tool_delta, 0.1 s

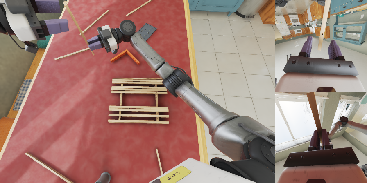R -203 411 379, -90 0 -44, 42 29 -86, 11. L -215 227 310, 80 33 51, -42 -30 86, 50. Base. Head -26 69. Camera 639, 0 93 36, 100 0 0

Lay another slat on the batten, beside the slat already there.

R500500500500500500489 L492500496499507500500 B500500500
